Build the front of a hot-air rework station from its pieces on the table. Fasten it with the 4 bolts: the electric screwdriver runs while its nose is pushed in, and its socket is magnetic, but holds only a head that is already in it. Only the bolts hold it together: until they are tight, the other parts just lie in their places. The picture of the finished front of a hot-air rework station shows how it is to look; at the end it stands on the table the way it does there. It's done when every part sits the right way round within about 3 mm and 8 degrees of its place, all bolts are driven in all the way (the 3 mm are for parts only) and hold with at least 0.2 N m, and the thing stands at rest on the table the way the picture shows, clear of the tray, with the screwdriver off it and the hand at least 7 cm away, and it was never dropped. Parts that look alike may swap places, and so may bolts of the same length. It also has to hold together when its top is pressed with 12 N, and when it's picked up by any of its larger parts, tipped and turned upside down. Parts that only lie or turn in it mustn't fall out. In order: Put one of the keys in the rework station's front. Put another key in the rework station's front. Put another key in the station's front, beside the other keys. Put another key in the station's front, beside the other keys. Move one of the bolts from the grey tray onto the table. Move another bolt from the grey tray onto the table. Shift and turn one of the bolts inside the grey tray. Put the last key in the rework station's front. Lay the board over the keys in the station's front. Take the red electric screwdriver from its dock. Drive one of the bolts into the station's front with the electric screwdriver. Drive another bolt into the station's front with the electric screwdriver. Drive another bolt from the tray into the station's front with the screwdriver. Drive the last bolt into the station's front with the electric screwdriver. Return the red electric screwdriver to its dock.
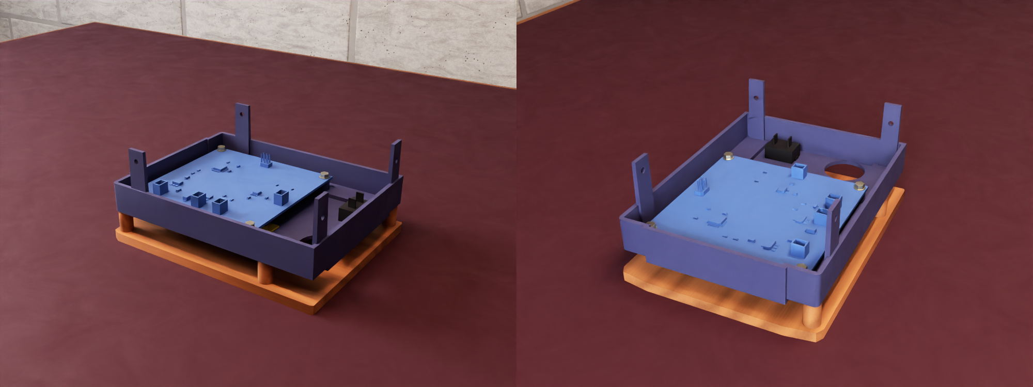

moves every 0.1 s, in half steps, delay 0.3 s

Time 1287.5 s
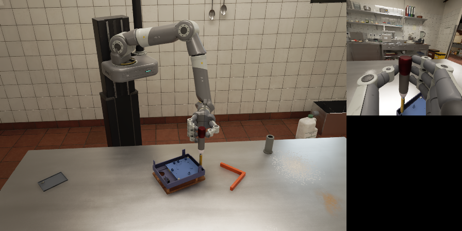C528 R527664512486498401401500514027t500476675i530526678m500526678r470524677e515574612

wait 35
Ri500485495
hold
hold
hold
hold
hold
hold
hold
hold
hold
hold
hold
hold
hold
hold
hold
hold
hold
hold
hold
hold
hold
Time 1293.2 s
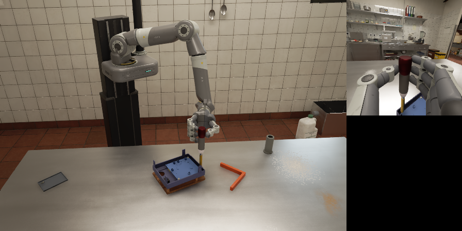C528 R527664512486498401401500514027t500476675i530526678m500526678r470524677e515574612

hold
R500502500
R502506499
R503508501
R501508502
R500506500
R499504498
hold
R498500501
